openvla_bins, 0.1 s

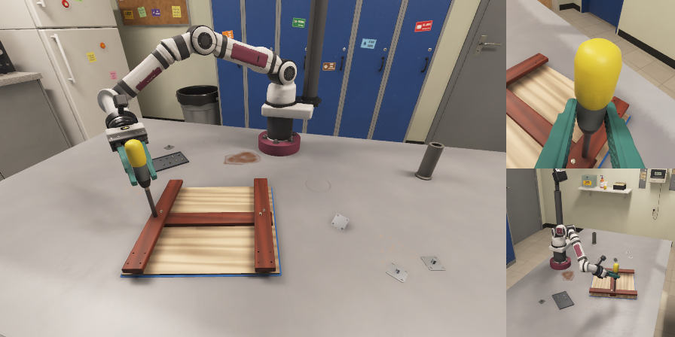R -241 18 514, 49 79 -37, -84 30 -46, 29. Camera 434, -2 -85 -52

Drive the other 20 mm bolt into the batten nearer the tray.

128 127 127 128 128 128 0
